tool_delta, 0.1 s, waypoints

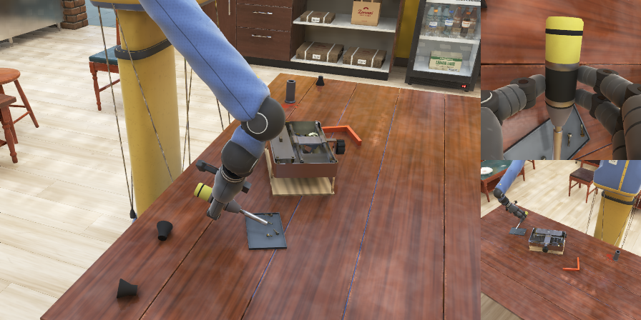R -44 670 997, -18 80 57, 42 -47 78, 30, tips 0 -27 176, 15 26 178, -15 26 178. Base. Camera 757, 0 48 87, 100 -1 0

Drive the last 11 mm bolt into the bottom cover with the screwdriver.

R485501486511502482486t500522492i500484495m500483494 B500500500
